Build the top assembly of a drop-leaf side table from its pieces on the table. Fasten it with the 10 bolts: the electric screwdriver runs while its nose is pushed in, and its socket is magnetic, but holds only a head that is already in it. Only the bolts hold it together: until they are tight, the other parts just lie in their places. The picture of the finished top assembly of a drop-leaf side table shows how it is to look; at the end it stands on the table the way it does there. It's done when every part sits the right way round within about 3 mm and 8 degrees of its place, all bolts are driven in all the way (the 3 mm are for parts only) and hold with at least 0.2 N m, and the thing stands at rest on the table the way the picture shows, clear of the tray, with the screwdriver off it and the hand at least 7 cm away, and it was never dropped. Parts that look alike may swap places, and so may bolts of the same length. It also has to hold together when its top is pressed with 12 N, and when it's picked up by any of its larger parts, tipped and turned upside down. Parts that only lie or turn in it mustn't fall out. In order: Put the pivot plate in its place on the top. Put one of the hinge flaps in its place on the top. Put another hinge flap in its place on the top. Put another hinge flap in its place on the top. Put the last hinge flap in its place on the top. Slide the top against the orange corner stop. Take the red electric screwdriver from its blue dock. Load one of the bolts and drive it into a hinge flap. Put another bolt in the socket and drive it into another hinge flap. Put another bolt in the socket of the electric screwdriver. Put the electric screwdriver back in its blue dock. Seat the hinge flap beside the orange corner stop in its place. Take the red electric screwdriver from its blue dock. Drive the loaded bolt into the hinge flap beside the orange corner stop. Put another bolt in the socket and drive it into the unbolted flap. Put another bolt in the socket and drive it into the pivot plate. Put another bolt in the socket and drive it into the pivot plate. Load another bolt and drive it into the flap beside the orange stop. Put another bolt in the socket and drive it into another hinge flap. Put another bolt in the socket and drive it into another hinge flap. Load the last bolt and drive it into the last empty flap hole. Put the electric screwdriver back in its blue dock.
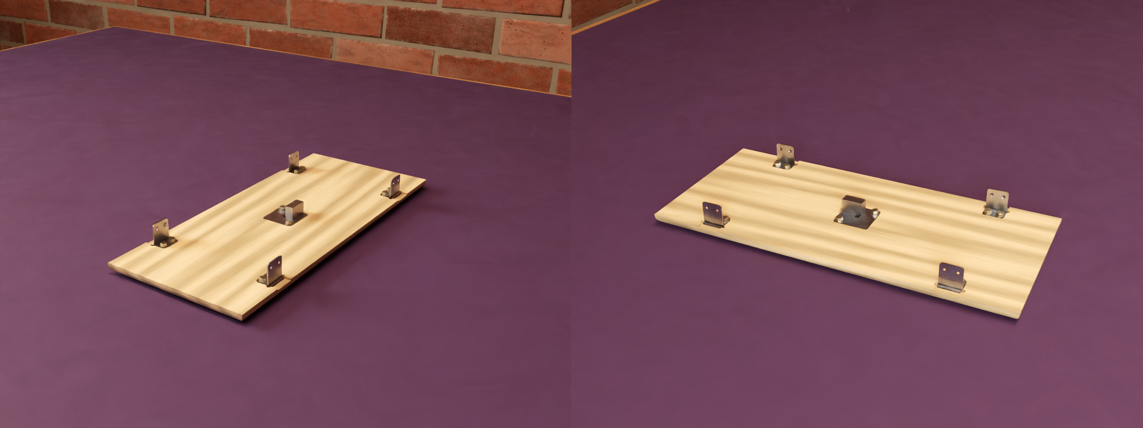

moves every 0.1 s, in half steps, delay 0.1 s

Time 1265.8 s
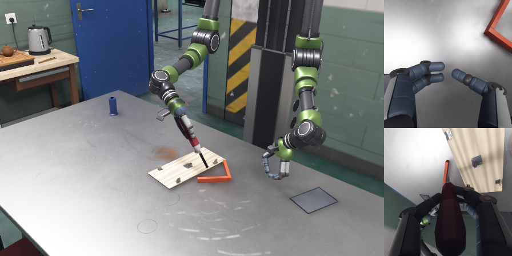C527 R500666552543589483467533589019t500482644i512518646m488517645e517602648 L576697530465593492452490587011t500515630i512486631m488486631e613605594

R381472507517478557500
R389476507517478554500
R407486505515482547500
R428496504513486537500
R455508504508490525500
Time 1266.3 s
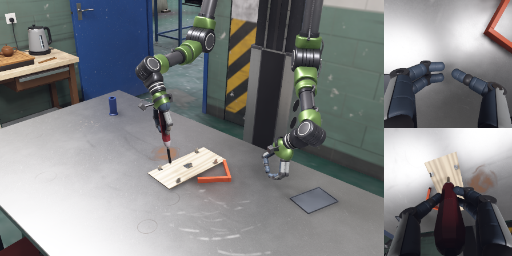C527 R477663554510599498448507585019t500482645i512518646m488517645e512599641 L576697530465593491452490587011t500515630i512486631m488486631e613605594

R477514502504494514500
R492514503
R499508502
hold
hold
